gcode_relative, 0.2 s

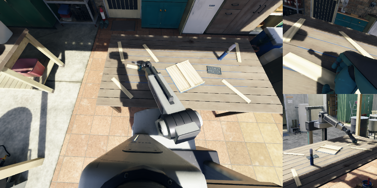R 665 214 10, 1 38 -93, 98 -19 -7, 25, tips 16 18 107, 16 79 105, 6 36 87, -9 32 79, -18 32 70. Base. Camera 10 173 884, 36 1 -93, 3 -100 0

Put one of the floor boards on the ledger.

G91 G1 X0.4 Y-0.3 Z-6.9
